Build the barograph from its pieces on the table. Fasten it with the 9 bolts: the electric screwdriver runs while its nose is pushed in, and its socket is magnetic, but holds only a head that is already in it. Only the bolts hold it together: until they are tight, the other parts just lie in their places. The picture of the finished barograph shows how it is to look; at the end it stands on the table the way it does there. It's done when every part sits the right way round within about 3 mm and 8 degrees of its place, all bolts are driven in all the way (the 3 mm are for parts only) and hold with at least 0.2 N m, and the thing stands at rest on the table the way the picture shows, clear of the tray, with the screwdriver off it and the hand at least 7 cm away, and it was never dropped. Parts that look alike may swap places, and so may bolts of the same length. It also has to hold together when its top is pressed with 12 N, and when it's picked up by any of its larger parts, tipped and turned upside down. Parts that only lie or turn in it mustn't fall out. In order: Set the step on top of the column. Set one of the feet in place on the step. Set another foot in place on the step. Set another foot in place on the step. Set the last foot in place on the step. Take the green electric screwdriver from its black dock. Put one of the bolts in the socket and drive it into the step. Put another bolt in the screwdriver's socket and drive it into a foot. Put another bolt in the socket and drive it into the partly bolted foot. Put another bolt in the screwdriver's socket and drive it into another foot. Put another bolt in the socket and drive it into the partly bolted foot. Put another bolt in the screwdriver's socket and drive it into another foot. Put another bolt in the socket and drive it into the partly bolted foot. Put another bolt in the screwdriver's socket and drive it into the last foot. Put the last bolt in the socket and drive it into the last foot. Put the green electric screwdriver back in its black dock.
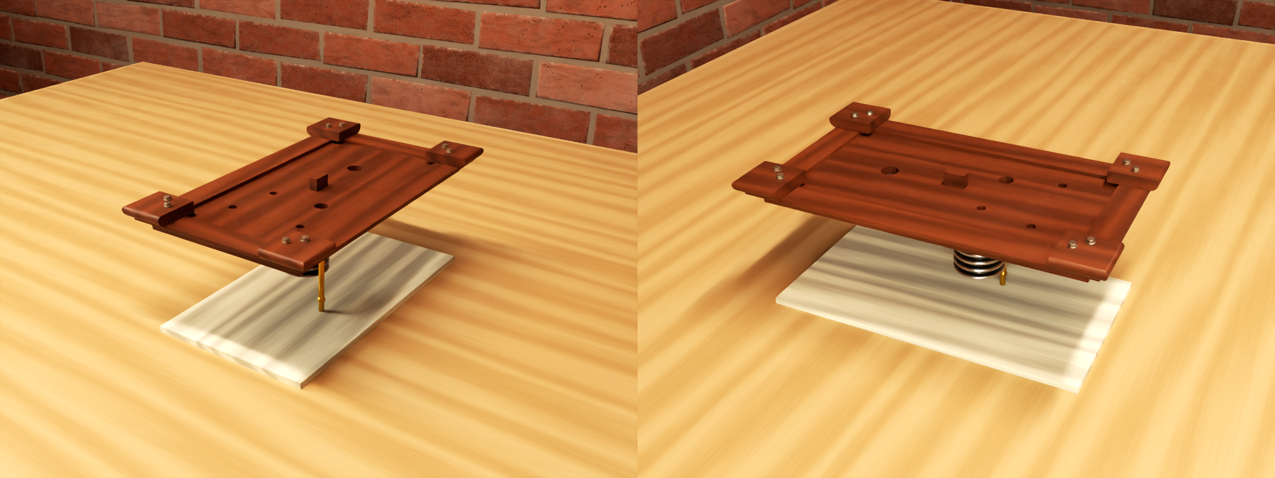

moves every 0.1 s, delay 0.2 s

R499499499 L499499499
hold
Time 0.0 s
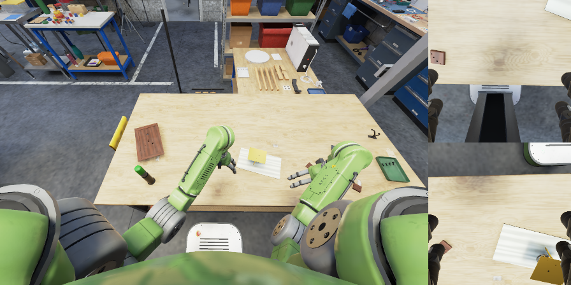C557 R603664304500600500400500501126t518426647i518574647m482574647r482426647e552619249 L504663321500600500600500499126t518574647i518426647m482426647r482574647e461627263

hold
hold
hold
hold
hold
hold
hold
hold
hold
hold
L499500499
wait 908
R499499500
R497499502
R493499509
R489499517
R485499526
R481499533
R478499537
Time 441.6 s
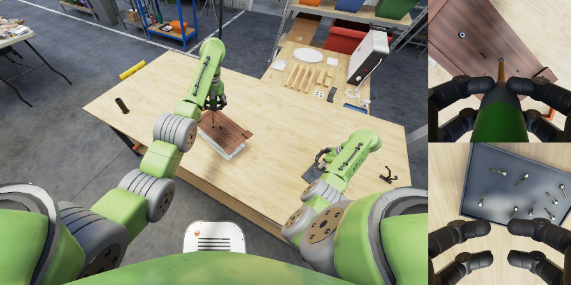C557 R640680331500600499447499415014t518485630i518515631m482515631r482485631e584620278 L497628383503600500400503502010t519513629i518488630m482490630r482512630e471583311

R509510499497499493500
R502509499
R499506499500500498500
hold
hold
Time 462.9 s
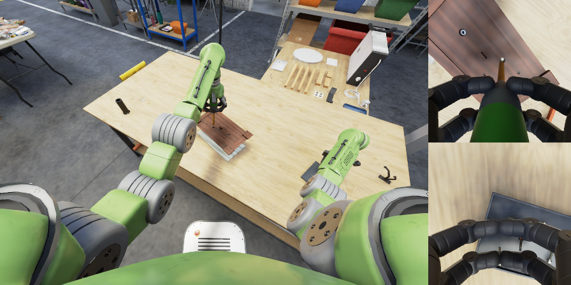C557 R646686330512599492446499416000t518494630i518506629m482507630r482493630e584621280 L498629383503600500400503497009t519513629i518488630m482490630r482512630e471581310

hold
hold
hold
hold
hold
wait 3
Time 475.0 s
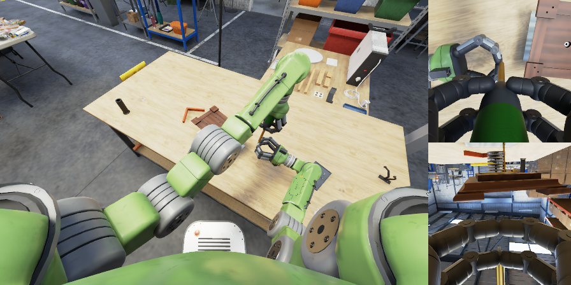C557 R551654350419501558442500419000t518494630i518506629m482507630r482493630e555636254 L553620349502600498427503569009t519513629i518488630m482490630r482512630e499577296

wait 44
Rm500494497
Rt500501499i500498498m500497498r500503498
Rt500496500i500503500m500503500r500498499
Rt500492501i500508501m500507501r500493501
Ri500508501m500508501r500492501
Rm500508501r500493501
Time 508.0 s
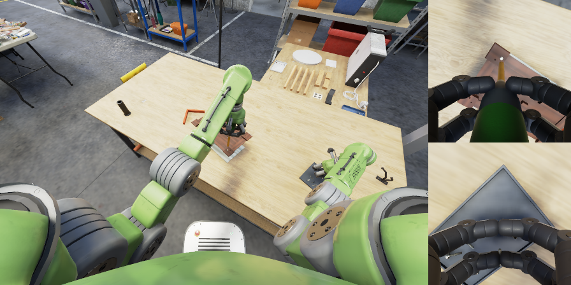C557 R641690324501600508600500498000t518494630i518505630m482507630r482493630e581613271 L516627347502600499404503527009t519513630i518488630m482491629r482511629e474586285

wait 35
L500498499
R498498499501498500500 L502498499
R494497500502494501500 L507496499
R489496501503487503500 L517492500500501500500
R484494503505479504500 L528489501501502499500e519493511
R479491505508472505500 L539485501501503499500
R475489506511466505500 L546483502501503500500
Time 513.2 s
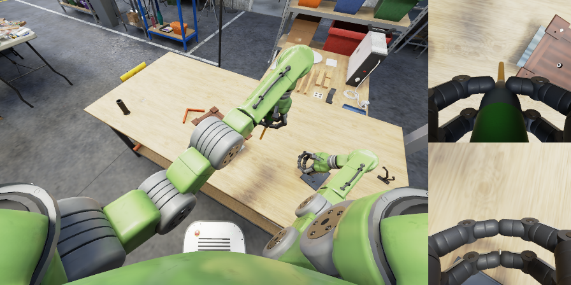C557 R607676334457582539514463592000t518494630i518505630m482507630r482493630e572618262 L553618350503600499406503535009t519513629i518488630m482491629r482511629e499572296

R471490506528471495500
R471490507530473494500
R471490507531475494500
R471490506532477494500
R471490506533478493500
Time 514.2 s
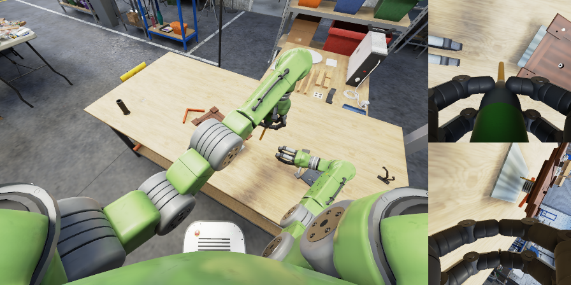C557 R575664343427540556443419484000t518494630i518505630m482507630r482493630e562629257 L553618350503600499406503535009t519513629i518488630m482491629r482511629e499573296

R471490507538489490500e492506498
R472490506538491490500
R472491506537494490500
R475492505533496491500
R480493504526497493500
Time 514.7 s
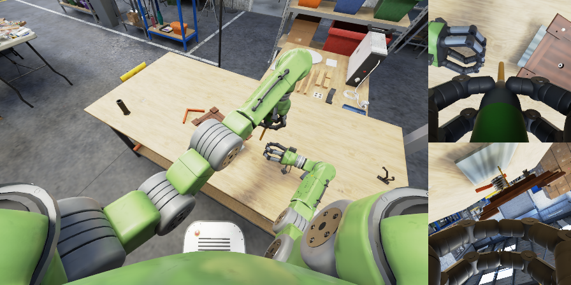C557 R557658348420512558441471425000t518494630i518505630m482507630r482493630e557634255 L553619350503600499406503535009t519513629i518488630m482491629r482511629e499573296

R486495502518499495500
R492497500510500498500
R496498499505500499500
hold
hold
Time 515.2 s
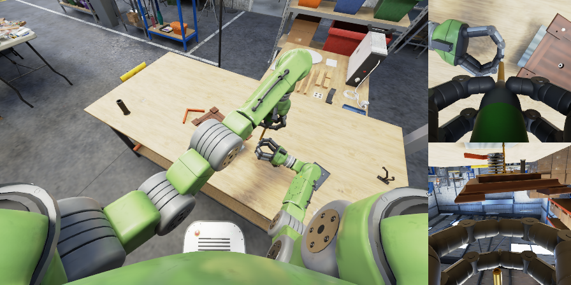C557 R551656350419500558442500419000t518494630i518505630m482507630r482494630e556635254 L553619350503600499406503535009t519513629i518488630m482491629r482511629e499573296

hold
hold
hold
R498499499
hold
R499499499
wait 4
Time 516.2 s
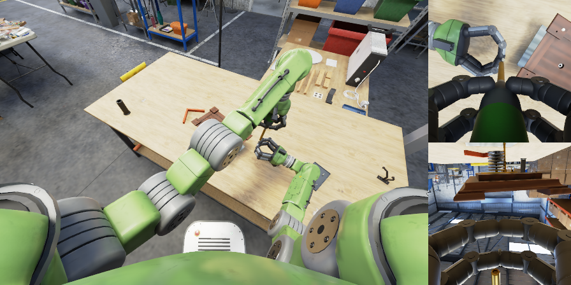C557 R551656350419501558442500419000t518494630i518505630m482507630r482494630e556635254 L553619350503600499406503535009t519513629i518488630m482491629r482511629e499573296

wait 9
L499498498500498500500
L498499498500494500500e501505501
Re501500502 L497500498500488500500
L496501498500482500500
L496500497501479500500
L496502497500479500500e499504498
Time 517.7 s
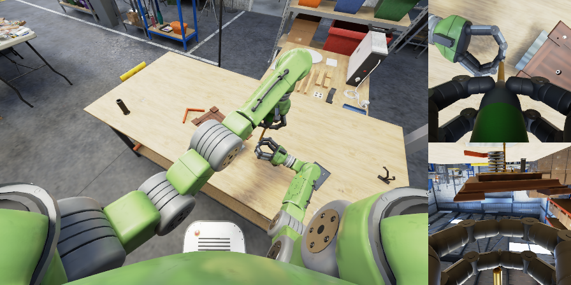C557 R551656350419500558442500419000t518494630i518505630m482507630r482494630e556635254 L553619350503600500402503518009t519513629i518488630m482491629r482511629e499573296

L497500497500484500500
L498499498500490500500e501505501
Re502497502 L499499499
L498500500500499500500
hold
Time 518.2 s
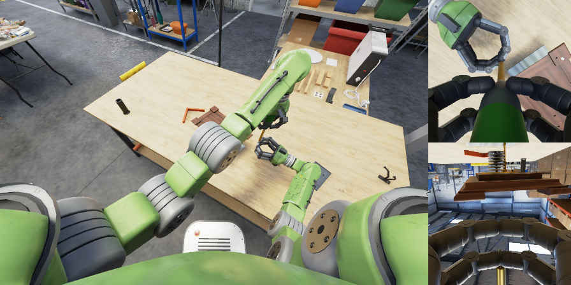C557 R551655350419501558442500419000t518494630i518505630m482507630r482494630e555635254 L552619349503600500400503493009t519513630i518488630m482491629r482511629e499575295

L497500498r500477483
L498498498
L498499497
hold
L500498497
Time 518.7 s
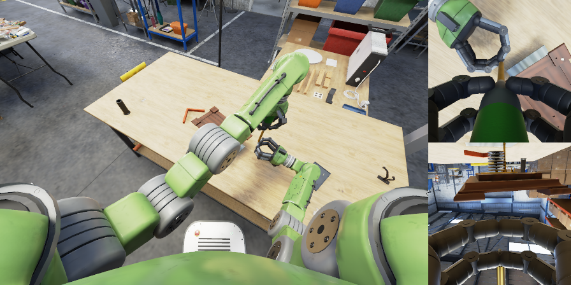C557 R551655350419501558442500419000t518494630i518505630m482507630r482494630e556635254 L552620349503600500400503493009t519513629i518488630m482491629r482511629e498576295

hold
L500499499
L500499500
L499499500
L498499500
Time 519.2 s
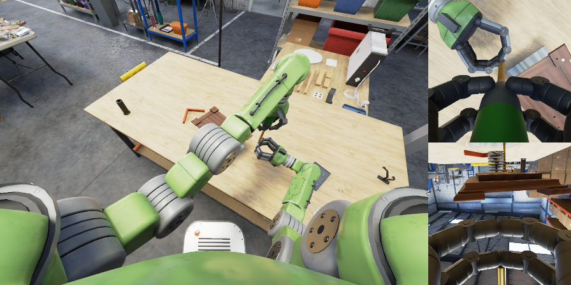C557 R551656350419501558442500419000t518494630i518505630m482507630r482493630e556635255 L552620349503600500400503493009t519513629i518488630m482491629r482511629e499575295

hold
L497499499
L497498498
hold
L498498497
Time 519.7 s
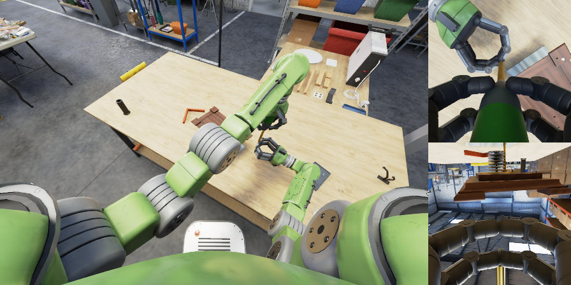C557 R551655350419501558442500419000t518494630i518505630m482507630r482493630e556635254 L552621349503600500400503493009t519513630i518488630m482491629r482511629e498576295

L499499497
hold
L500499498
hold
L499499499
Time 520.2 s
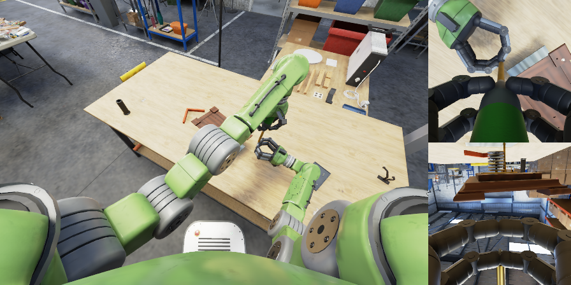C557 R551656350419501558442500419000t518494630i518505630m482507630r482493630e556635254 L552621349503600501400503493009t519513630i518488630m482491629r482511629e498576295

hold
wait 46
Ri500495497r500505497
Rt500499499i500500498m500499498r500501498
Rt500494500i500506500m500505500r500495500
Rt500492501i500509501m500508501r500492501
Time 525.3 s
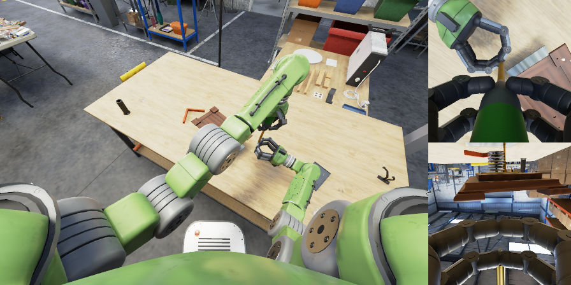C557 R551655350419500558442500419000t518493630i518506630m482507630r482493630e556635254 L552621349503600501400503493009t519513630i518488630m482491629r482511629e498576295

hold
hold
hold
hold
R500499498
R502499497
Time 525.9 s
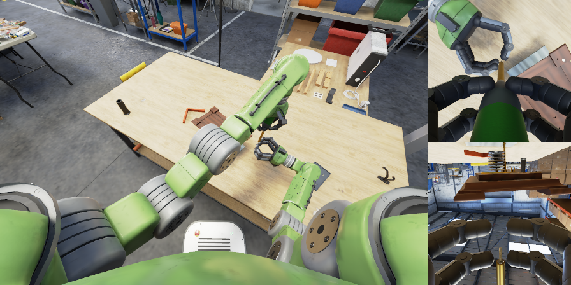C557 R551655350419501558442500419013t518485631i518515631m482514631r482486630e556635254 L552621349503600500400503493009t519513630i518488630m482491629r482511629e498576295

R506499494 L498497499
R512499490 L498493498
R516500488498500501500 L497490498t499487489
R516500489494500502500 L493490498
R515501491487500504500 L485493498m500521484
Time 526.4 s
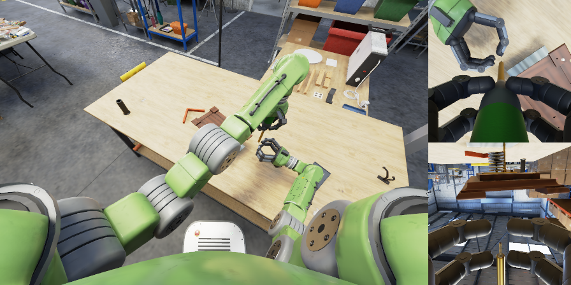C557 R555655347419501558442500419013t518485631i518515631m482515631r482486630e557635254 L552620349503600500400503493009t519513630i518488630m482491629r482511629e498575295

R516503494479501507500 L474499497t500486489
R517504495473503509500 L462505497
R520505495468505510500 L454508497m500520484
R522506495464507511500 L451507496e471519490
R523505495463508512500 L453507496
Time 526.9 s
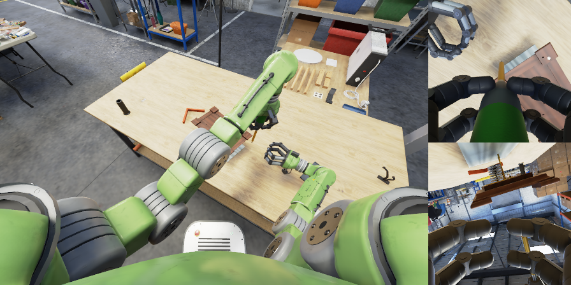C557 R565658343420512559441463428013t518485631i518515631m482515631r482486630e560632255 L539620349504600501400504493009t519513630i518488630m482491629r482511629e487580291

R523505495464510512500 L461507497
R524506495464512511500 L473509497
R524506495465514511500 L485510498
R524505495466516511500 L493511499500500501500e496504497
R523505495466517511500e509490505 L497510499
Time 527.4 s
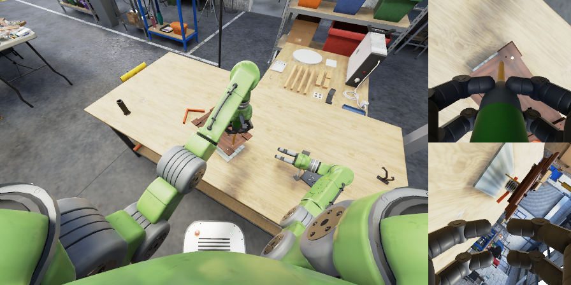C557 R579663341426535557447417482013t518485631i518515631m482515631r482485630e566627258 L520626348504600501400504493009t519513629i518488631m482492629r482511629e477588286

R522506495467518511500 L498505498
R522506495468520510500 Li500524480
R523504495468522509500
R522505495469524509500
R522505495471525509500
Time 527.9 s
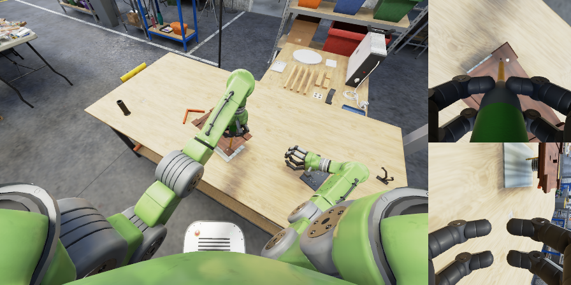C557 R594669338437558552476422558013t518485631i518515631m482515631r482485630e571622260 L518630348503600501400503493009t519513629i518488631m482492629r482511629e476591286

R523506495472526508500
R523506496472527508500
R522506496473528507500
R522506495475530506500
R522506495476531505500
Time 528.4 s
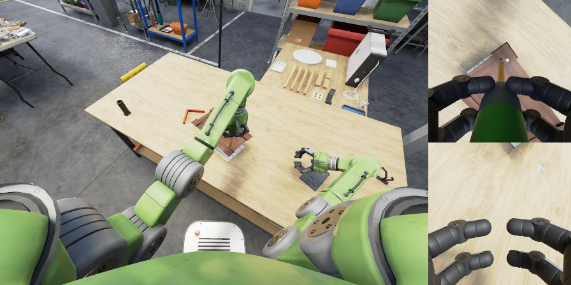C557 R606673336449573546521459589013t518485631i518515631m482515631r482485630e575617264 L518630348503600501400503493009t519513629i518488631m482492629r482511629e476591286

R523505495478532505500
R523505495479533504500r500499500
R523506495480534503500
R523506496481535502500
R522506495482536501500
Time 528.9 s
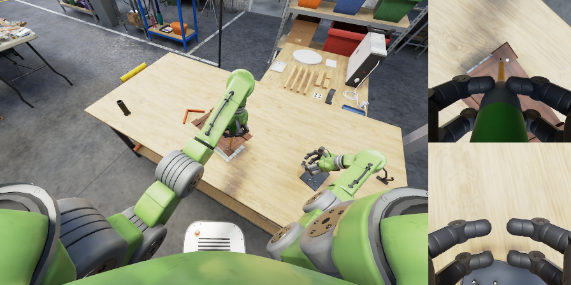C557 R620678333466587536573500568013t518485631i518515631m482515631r482485631e579612266 L518630347503600501400503493009t519513629i518488631m482492629r482511629e476591286

R522506495484536500500
R522505495486536499500
R522506495487537498500
R522507496488538498500
R522507496490538497500
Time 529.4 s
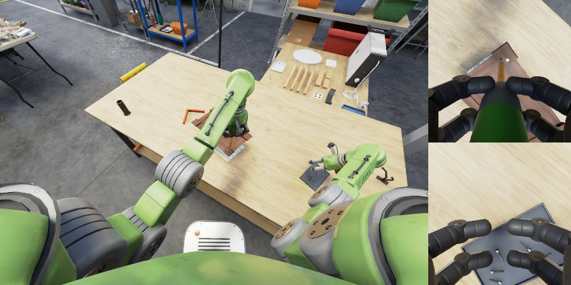C557 R633682330485596524599515503013t518485631i518515631m482515631r482485631e582609270 L518630347503600501400503493009t519513629i518488631m482492629r482511629e476591286

R522506496491538495500e504505508
R520506495493536495500 Le500498501
R517504496495530495500e504504507
R513504497497523495500t500499500i500501500m500501500
R507507497498515497500
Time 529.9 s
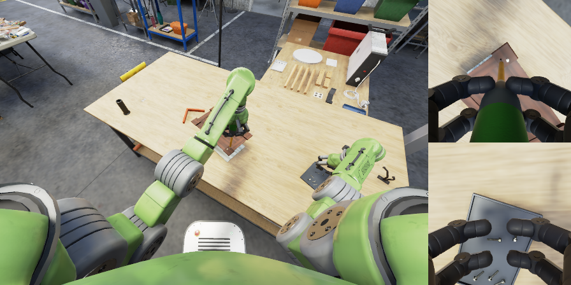C557 R646684328503599511577504437013t518485631i518515631m482515631r482485631e585607274 L518629347503600501400503493009t519513629i518488631m482492629r482511629e476589285

R503507499499508498500
R500507499
R499506499
hold
hold
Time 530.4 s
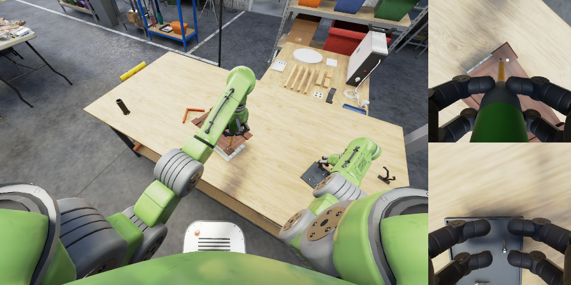C557 R650688327509599506563499423015t518484631i518516631m482515631r482485631e586608275 L518628347503600501400503493009t519513629i518488631m482492629r482511629e476588285

hold
hold
hold
hold
hold
Lm500520485
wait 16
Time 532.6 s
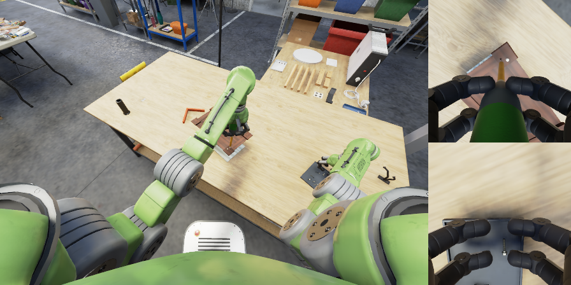C557 R650688328509599507564499423015t518484631i518516631m482516631r482485631e586608275 L518628347503600501400503493009t519513629i518488631m482492629r482511629e476588285

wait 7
Li500525479
hold
hold
hold
hold
hold
hold
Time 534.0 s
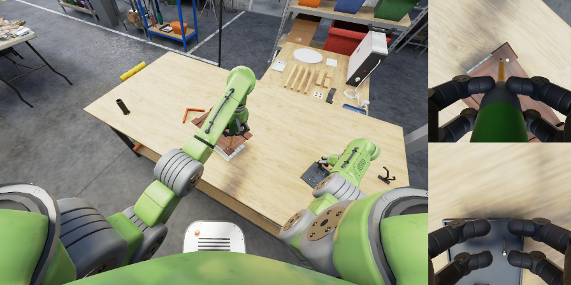C557 R650688328509599507564499423015t518484631i518516631m482516631r482485631e586608275 L518628347503600501400503493009t519513629i518488631m482492629r482511629e476588285

hold
hold
hold
hold
hold
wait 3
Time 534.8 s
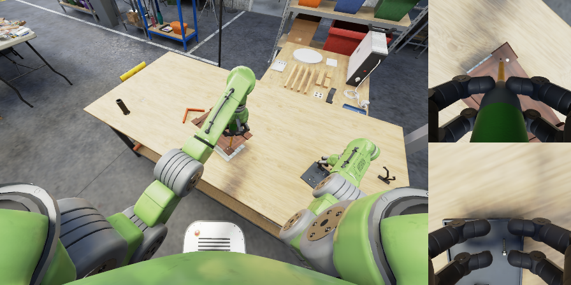C557 R650688328509599507564499423015t518484631i518516631m482516631r482485631e586608275 L518628347503600501400503493009t519513629i518488631m482492629r482511629e476588285

hold
hold
Lt499487490
hold
hold
Li500524479
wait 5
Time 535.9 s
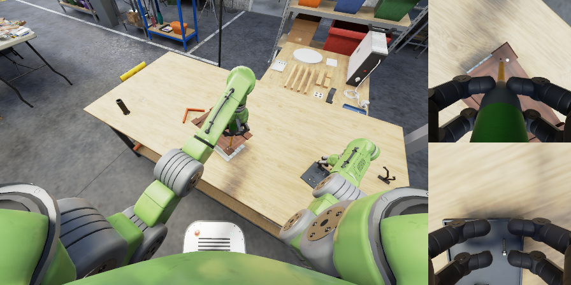C557 R650688328509599507564499423015t518484631i518516631m482516631r482485631e586608275 L518628347503600501400503493009t519513630i518488630m482491629r482511629e476588285

hold
hold
hold
hold
hold
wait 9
